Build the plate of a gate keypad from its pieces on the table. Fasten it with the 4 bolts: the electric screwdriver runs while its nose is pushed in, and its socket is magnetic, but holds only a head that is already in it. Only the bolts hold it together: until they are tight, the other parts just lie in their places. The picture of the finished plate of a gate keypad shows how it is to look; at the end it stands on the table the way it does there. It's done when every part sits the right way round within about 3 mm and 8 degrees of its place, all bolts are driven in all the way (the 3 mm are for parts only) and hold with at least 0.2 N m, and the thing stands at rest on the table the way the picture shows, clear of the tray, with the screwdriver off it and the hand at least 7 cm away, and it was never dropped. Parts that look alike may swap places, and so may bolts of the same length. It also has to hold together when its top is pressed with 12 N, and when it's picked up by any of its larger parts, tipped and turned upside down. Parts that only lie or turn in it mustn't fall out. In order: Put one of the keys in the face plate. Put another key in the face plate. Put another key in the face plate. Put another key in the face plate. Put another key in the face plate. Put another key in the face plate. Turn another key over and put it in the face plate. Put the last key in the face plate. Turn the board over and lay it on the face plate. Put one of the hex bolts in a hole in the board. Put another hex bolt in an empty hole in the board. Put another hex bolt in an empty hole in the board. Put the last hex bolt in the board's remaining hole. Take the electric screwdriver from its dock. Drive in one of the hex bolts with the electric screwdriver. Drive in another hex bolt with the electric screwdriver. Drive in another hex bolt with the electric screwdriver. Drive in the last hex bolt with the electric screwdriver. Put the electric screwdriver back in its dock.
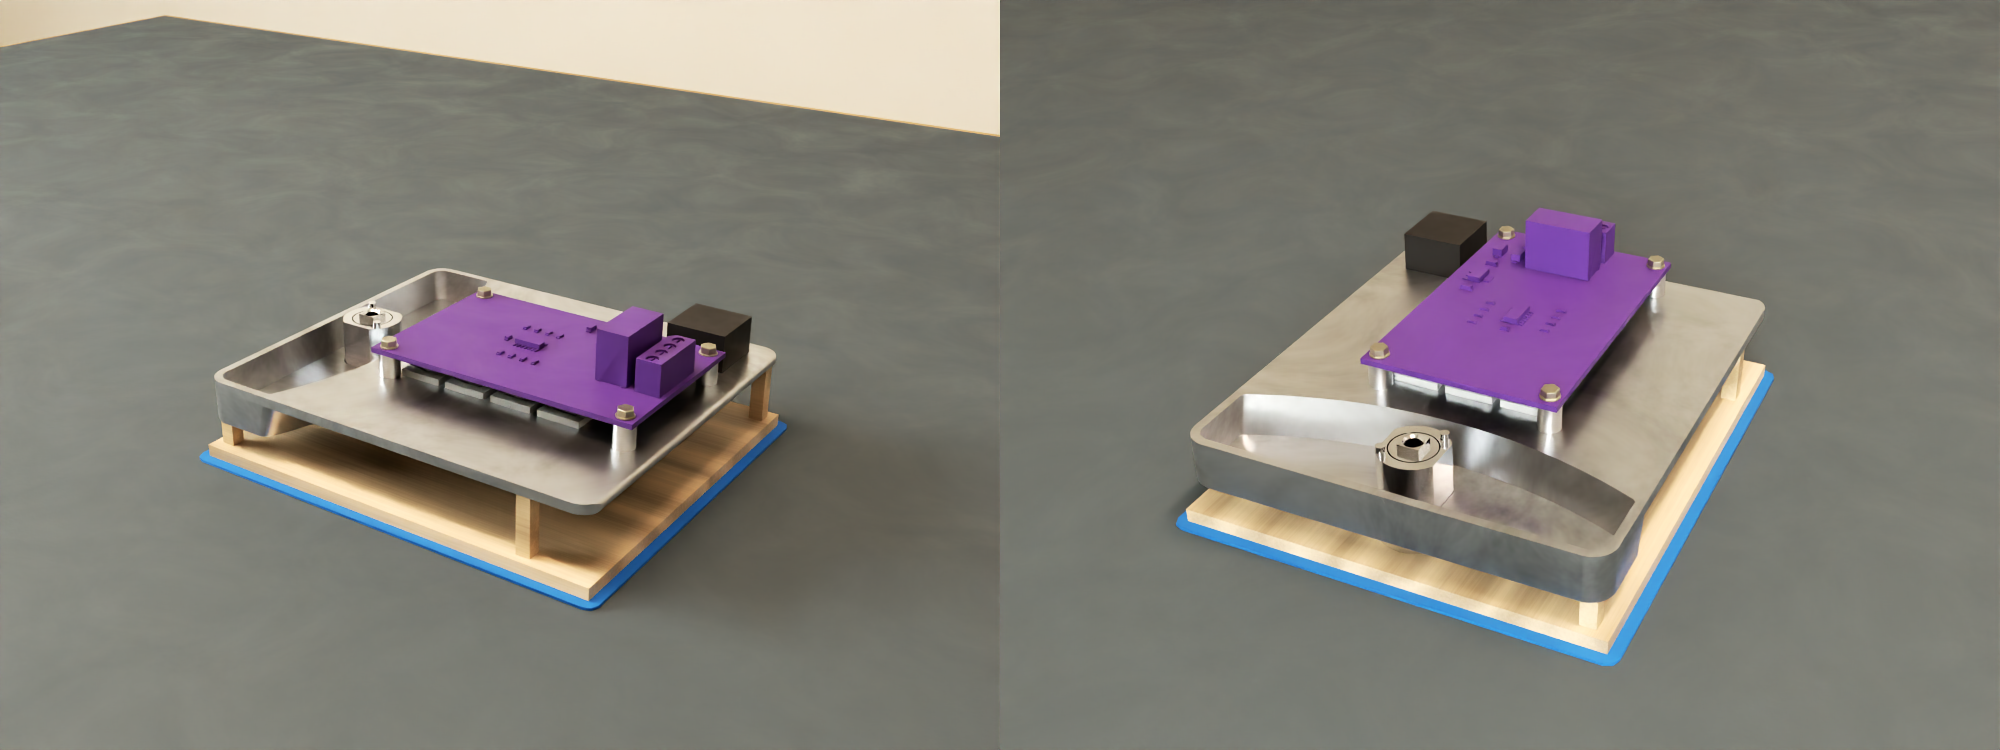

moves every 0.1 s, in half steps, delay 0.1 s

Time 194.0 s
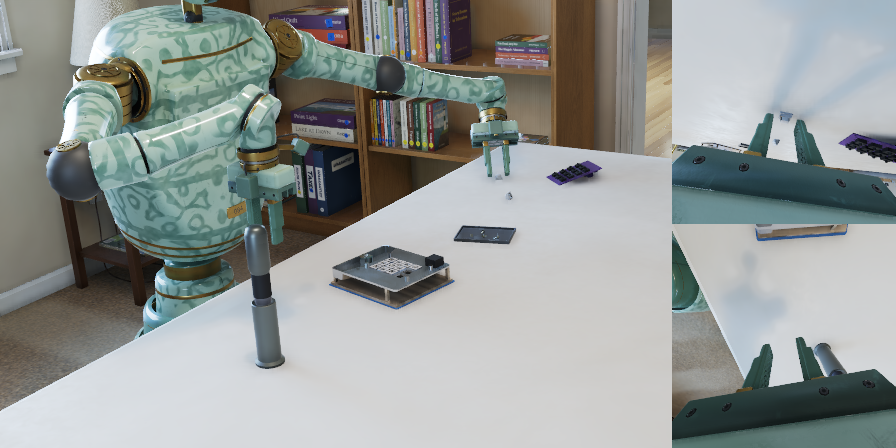C519 R462638628496600499580503441033e393596604 L583672808502573432600496498031e521611819

hold
L497498501500500500496
L500500500
L500500500500500500496
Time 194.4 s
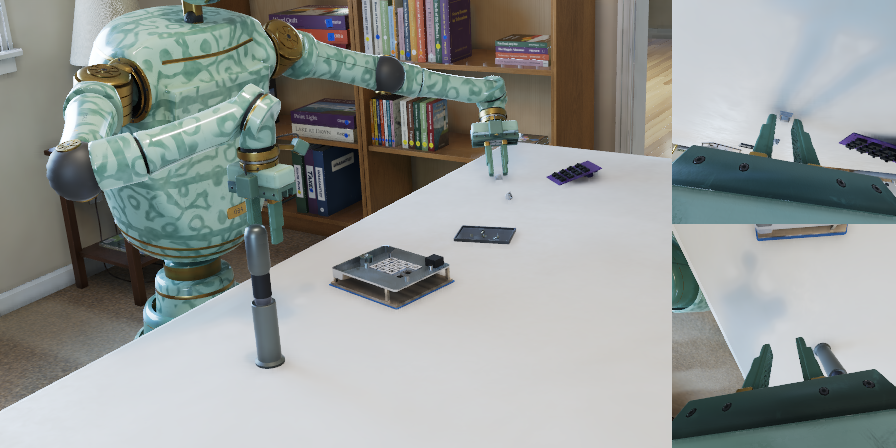C519 R462638628496600499580503441033e393596604 L583672809502574432600496498023e521611819

hold
L499498502500500500496
hold
L498500499500500500496
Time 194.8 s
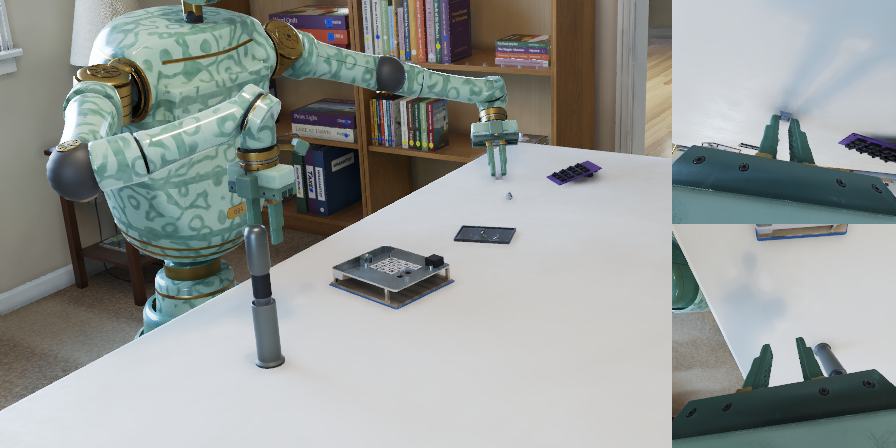C519 R462638628496600499580503441033e393596604 L583672809502574432600496498015e521611818

hold
L500498500500500500496
L500498500
hold
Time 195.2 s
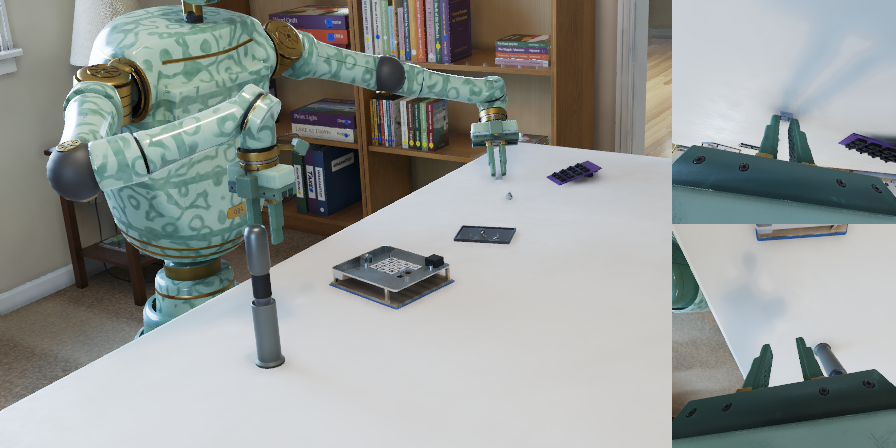C519 R462638628496600499580503441033e393596604 L583672808502574432600496498014e521611819

hold
hold
hold
L501498503504500500500
L502494501515500500500
